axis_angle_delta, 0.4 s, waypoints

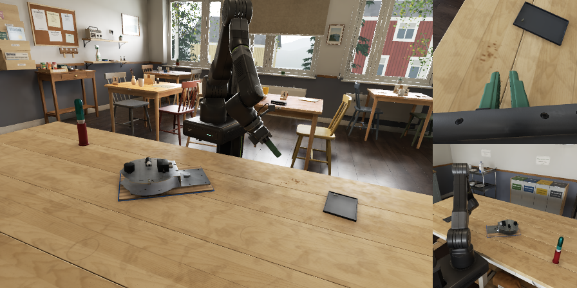R 349 480 884, -27 64 -72, 83 54 17, 13. Base. Camera 1221 768 1227, -80 -50 -34, -55 83 5

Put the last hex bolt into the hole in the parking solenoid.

position: -3.4 15.4 -4.8; rotation: 0.12 0.43 -0.89 20.2
base: 0.0 0.0 0.0
